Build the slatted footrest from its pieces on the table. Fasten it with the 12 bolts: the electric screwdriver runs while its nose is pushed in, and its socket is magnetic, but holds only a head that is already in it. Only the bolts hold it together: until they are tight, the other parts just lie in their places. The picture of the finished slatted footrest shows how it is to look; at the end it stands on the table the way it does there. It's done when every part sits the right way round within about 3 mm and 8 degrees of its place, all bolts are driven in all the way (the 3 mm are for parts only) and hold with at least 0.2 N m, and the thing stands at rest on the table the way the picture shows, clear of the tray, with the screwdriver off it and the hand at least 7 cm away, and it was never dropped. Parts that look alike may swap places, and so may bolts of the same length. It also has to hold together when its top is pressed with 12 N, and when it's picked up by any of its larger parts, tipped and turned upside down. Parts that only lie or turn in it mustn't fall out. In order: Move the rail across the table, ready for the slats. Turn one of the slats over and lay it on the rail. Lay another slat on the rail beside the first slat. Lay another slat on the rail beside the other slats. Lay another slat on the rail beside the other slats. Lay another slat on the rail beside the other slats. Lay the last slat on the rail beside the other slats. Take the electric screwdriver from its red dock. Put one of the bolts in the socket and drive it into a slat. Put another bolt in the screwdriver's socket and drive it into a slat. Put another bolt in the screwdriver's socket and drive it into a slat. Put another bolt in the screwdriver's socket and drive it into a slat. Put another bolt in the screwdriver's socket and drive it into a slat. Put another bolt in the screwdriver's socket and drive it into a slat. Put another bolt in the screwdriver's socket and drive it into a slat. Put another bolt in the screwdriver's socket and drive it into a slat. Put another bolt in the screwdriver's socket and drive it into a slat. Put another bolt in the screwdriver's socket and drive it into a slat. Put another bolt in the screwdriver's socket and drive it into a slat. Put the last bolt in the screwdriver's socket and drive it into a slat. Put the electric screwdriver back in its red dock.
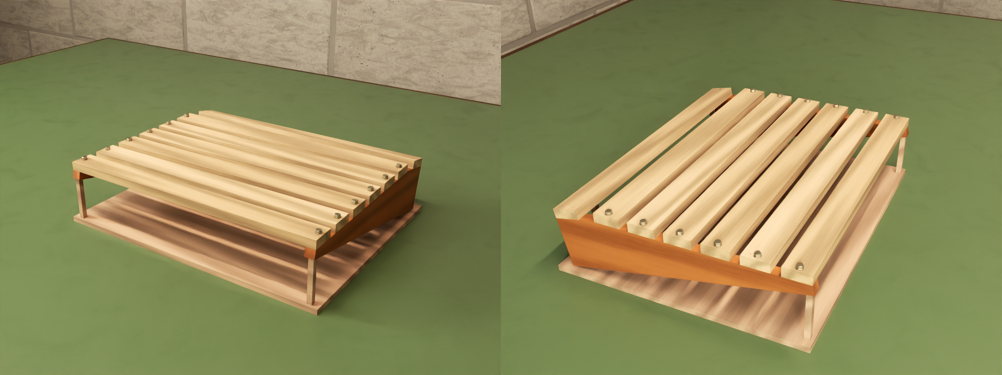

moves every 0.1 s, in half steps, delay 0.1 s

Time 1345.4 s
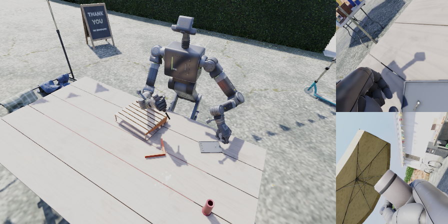C541 R507657465586449504501493400000t536563603i520535571m506534571r491529567l479528566e467709561 L601728442502600499440501580006t518468607i518438608m506457574r490460566l479461560e637693519

L478530499497482495500
L474534496495480495500
L476534496495480497500
L484528498497486497500
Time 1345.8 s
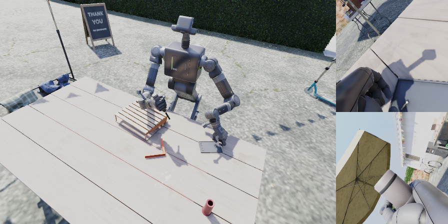C541 R507657465586449504501493400000t536563603i520535571m506534571r491529567l479528566e467709561 L597735441505600497430505571006t518468607i518438608m506457574r490460566l479461560e629699518

L492520500
L496512501498498500500e497502497
L498506501
L500502502
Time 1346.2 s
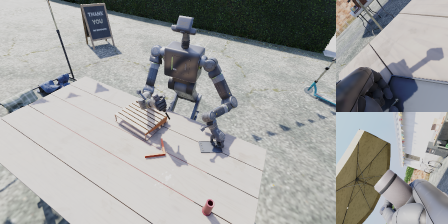C541 R507657465586449504501493400000t536563603i520535571m506534571r491529567l479528566e467710561 L596739441506600496428506569006t518468607i518438608m506457574r490460566l479461560e628701517

L500498502500500500500
hold
Rl499510481 L500496502
Rr498513485
hold
L500500502
L500502502
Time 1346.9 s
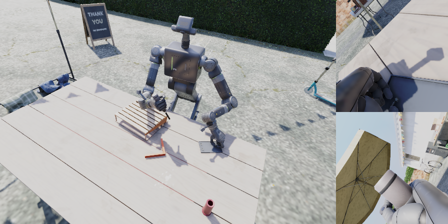C541 R507657465586449504501493400000t536563603i520535571m506534571r491529567l479528566e467710561 L596739440506600497428506569006t518468607i518438608m506457574r490460566l479461560e627701517

hold
L500500502
L500502502
hold
Rl500511481 L500502502
L500504502t500497500i500503500
Lt500499500i500502500
Lt501496499i501504499m500500498r500499498l500500498
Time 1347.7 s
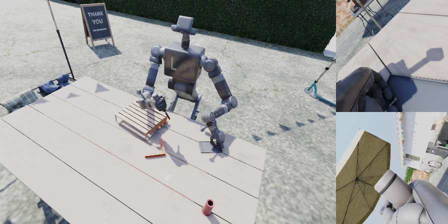C541 R507657465586449504501493400000t536563603i520535571m506534571r491529567l479528566e467710561 L596740440505600496428506569003t517466605i518439607m506457574r490460566l479461560e627701518

Lt501495498i501505498m500500497r500500497l501500497
Lm500500497
Lt500496499m500500497r500500497l501499497
L499502504i500502500m500500497r500500497
